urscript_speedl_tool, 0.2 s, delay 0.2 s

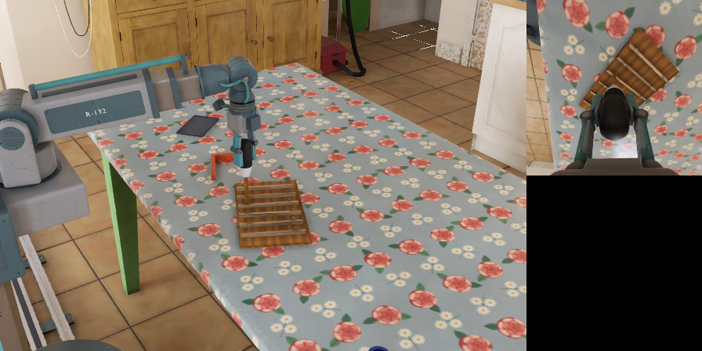R -61 752 1411, 1 100 0, 69 -1 73, 36. Base. Camera 914, -1 50 87, 100 2 0

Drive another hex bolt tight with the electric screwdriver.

speedl(in_tool([-0.006, 0.002, -0.041, 0.00, 0.00, 0.00]), a=5)
rq_move(201)
set_base([0.000, 0.000, 0.00])
